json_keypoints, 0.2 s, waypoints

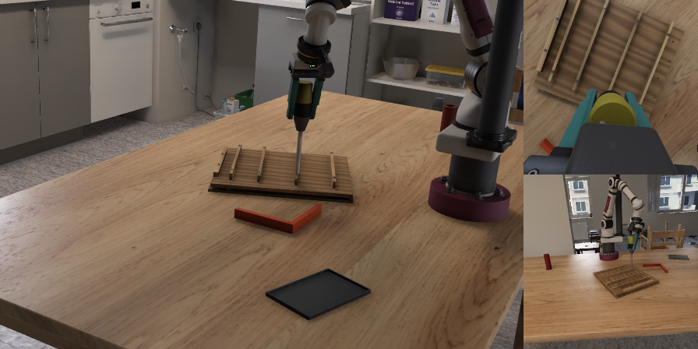R 356 135 176, 21 -24 -95, -74 -67 0, 38. Camera -309 1556 567, 44 -84 -32, -87 -49 6
{"arm": {"points": [330.6, 163.3, 289.9, 377.2, 154.4, 176.0, 334.4, 115.8, 176.1]}}

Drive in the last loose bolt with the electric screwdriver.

{"arm": {"points": [331.5, 161.4, 301.9, 374.4, 149.0, 188.0, 339.0, 117.1, 188.1]}}
